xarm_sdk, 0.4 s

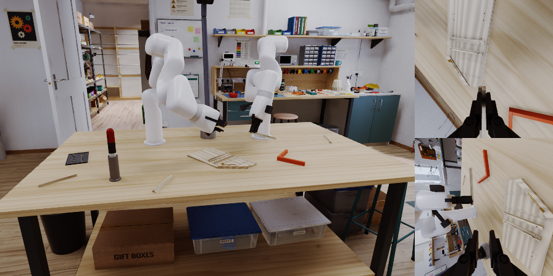R 468 -36 954, -44 75 -50, 25 -43 -87, 18. L 384 160 916, 18 -32 -93, -63 69 -36, 6. Camera 1562 -283 1245, -94 17 -30, 17 98 0
right.set_servo_cartesian([468.4, -36.0, 953.7, -119.8, 0.0, 30.5])
right.set_gripper_position(172)
left.set_servo_cartesian([383.7, 159.6, 916.3, -159.0, -4.5, -139.2])
left.set_gripper_position(56)

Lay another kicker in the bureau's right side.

right.set_servo_cartesian([465.9, -32.5, 951.7, -119.9, -0.2, 30.3])
left.set_servo_cartesian([381.1, 63.2, 936.9, -153.6, -2.5, -145.9])
left.set_gripper_position(0)
